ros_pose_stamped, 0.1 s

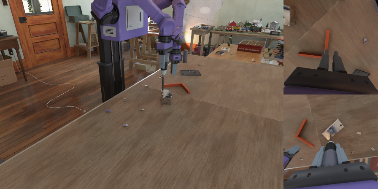R 480 -233 198, 0 0 -100, 2 -100 0, 34. L 451 -40 92, -1 0 -100, -65 76 0, 16. Base. Camera 942 -1136 524, -50 74 -45, 83 55 0
right_pose: {position: {x: 0.4798, y: -0.2332, z: 0.1983}, orientation: {x: 1.000, y: 0.011, z: 0.002, w: 0.001}}
right_gripper: {position: 0.0343}
left_pose: {position: {x: 0.4512, y: -0.0395, z: 0.0923}, orientation: {x: 0.348, y: -0.937, z: 0.001, w: 0.004}}
left_gripper: {position: 0.0165}
base: {forward: 0.0000, left: 0.0000, turn_left: 0.000}

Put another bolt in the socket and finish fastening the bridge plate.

right_pose: {position: {x: 0.4785, y: -0.2330, z: 0.1932}, orientation: {x: 1.000, y: 0.011, z: 0.002, w: 0.000}}
right_gripper: {position: 0.0244}
left_pose: {position: {x: 0.4510, y: -0.0394, z: 0.0924}, orientation: {x: 0.348, y: -0.937, z: 0.001, w: 0.004}}
